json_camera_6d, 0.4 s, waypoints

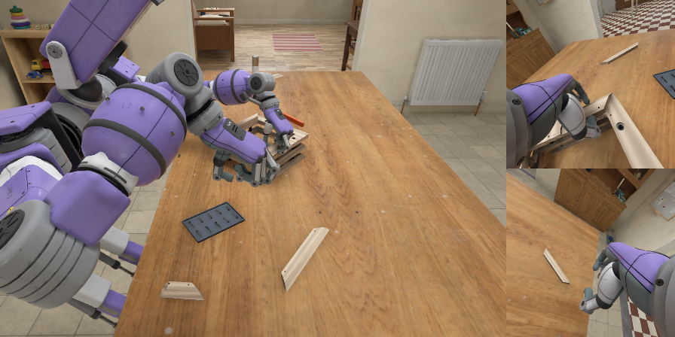R -15 30 611, 0 83 56, 99 9 -12, 26, tips 16 18 106, 16 75 107, 6 44 74, -10 40 66. L 66 -52 1059, -16 90 41, -76 -38 53, 16, tips 17 -25 107, 17 -68 107, 6 -45 62, -10 -43 55. Base. Camera 638, 1 -83 -56
{"right": {"position": [-0.015, 0.030, 0.611], "rotation": [0.152, -0.550, 0.821, 0.988, 0.087, -0.125], "gripper": 0.026, "thumb": [0.016, 0.018, 0.106], "index": [0.016, 0.075, 0.107], "middle": [0.006, 0.044, 0.074], "ring": [-0.010, 0.040, 0.066]}, "left": {"position": [0.066, -0.052, 1.059], "rotation": [-0.635, 0.226, -0.739, -0.756, -0.379, 0.534], "gripper": 0.016, "thumb": [0.017, -0.025, 0.107], "index": [0.017, -0.068, 0.107], "middle": [0.006, -0.045, 0.062], "ring": [-0.010, -0.043, 0.055]}, "base": [0.000, 0.000, 0.000]}

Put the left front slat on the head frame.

{"right": {"position": [-0.015, 0.030, 0.610], "rotation": [0.152, -0.550, 0.821, 0.988, 0.087, -0.125], "gripper": 0.026, "thumb": [0.016, 0.018, 0.106], "index": [0.016, 0.075, 0.107], "middle": [0.006, 0.044, 0.074], "ring": [-0.010, 0.041, 0.065]}, "left": {"position": [0.066, -0.049, 1.061], "rotation": [-0.638, 0.232, -0.734, -0.753, -0.384, 0.534], "gripper": 0.002, "thumb": [0.017, -0.033, 0.104], "index": [0.019, -0.060, 0.103], "middle": [0.006, -0.045, 0.062], "ring": [-0.010, -0.043, 0.055]}, "base": [0.000, 0.000, 0.000]}
